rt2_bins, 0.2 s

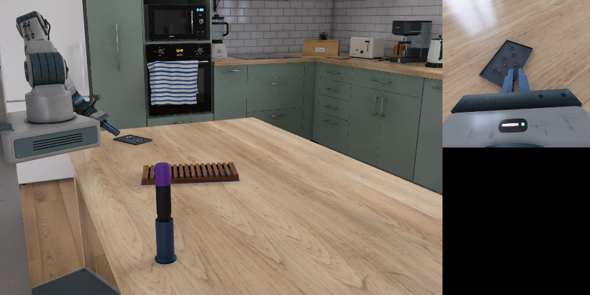R 442 230 40, 51 -64 -57, -79 -62 0, 9. Base. Camera -593 -1488 513, 67 69 -27, 72 -69 0

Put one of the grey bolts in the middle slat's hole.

0 131 124 127 129 128 128 229 128 128 128
